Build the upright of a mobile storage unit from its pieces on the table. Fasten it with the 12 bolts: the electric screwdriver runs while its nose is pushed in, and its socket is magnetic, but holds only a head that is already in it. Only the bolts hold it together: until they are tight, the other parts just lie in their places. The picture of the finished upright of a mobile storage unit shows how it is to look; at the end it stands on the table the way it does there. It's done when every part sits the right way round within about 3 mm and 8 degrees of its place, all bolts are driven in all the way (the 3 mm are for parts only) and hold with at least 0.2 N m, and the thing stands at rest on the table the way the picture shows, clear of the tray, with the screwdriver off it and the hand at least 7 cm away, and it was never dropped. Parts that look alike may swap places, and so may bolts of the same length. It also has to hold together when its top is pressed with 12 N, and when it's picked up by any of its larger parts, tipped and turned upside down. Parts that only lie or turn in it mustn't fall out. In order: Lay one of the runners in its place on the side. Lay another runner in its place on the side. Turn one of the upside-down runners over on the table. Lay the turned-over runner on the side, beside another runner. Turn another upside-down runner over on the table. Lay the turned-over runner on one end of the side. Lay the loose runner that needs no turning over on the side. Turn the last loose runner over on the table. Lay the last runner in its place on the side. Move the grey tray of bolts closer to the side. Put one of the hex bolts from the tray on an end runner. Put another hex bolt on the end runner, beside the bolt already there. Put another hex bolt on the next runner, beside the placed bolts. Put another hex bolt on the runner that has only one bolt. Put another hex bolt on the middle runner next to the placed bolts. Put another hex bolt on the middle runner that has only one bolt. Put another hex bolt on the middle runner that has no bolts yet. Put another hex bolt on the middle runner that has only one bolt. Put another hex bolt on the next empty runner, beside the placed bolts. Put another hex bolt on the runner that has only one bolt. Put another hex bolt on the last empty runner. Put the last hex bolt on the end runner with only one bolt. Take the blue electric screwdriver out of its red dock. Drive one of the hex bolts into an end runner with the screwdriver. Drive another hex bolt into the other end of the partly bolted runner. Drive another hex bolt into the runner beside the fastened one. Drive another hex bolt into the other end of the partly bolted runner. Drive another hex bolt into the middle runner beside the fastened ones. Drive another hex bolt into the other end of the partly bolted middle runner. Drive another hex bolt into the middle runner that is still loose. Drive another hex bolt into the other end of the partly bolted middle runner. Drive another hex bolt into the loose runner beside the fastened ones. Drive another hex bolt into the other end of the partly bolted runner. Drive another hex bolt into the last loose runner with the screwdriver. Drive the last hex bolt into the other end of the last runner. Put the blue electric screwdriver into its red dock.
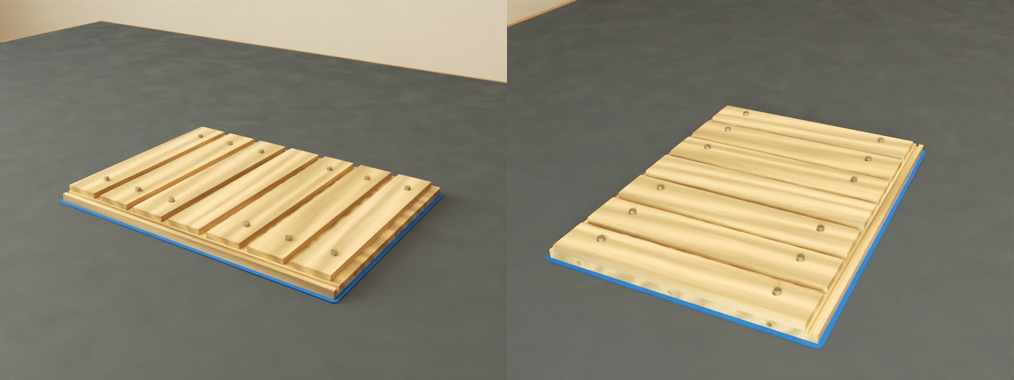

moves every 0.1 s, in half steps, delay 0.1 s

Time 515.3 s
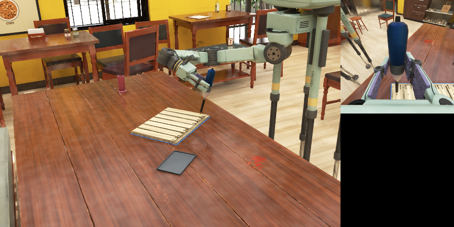C523 R536630632576545453448499415037e551622725

R495504503
R495504503
R497504503
hold
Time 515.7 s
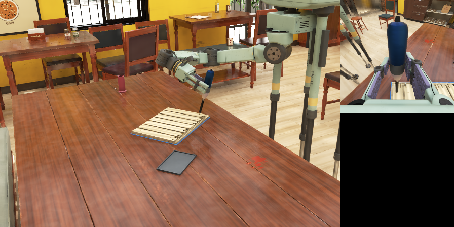C523 R535631633576545453448499415037e551622724

R500500500
R500500498
hold
hold
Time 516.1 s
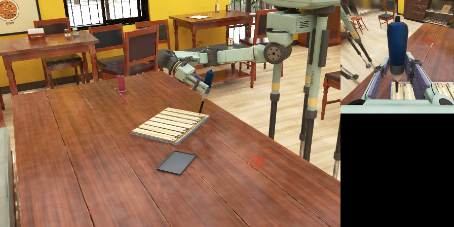C523 R535631633576546453448499415037e551622724

R503500503
hold
R500500498
hold
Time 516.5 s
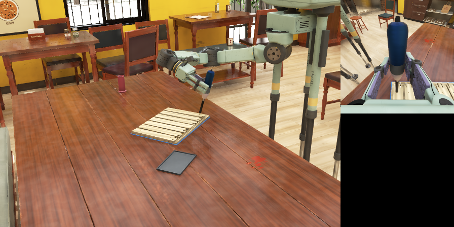C523 R536631633575546453448499415037e552622724

R502498498
R504500501
R504500499
hold
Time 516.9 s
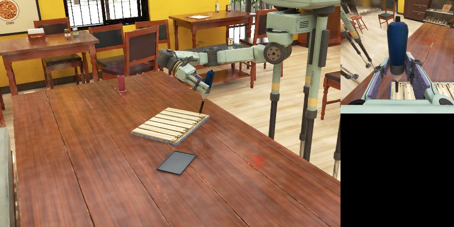C523 R536631633575546453448499415037e552622725

R500498498499500496500
R497498503496500491500
R488496509491500486500
R482498512490500482500
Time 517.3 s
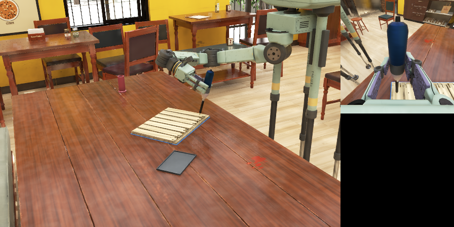C523 R534631634577542452448499415037e552624724

R480500513490500482500
R478500513490500482500
R478500513490500482500
R482500512491500486500
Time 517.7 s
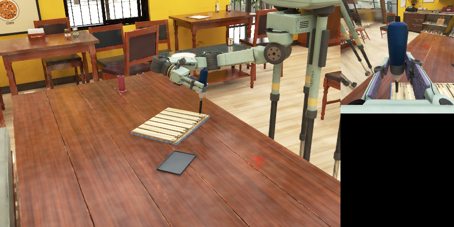C523 R530631636582528449448499415037e551628721

R486500509493500489500
R489500507496500493500
R497500503497500497500
hold
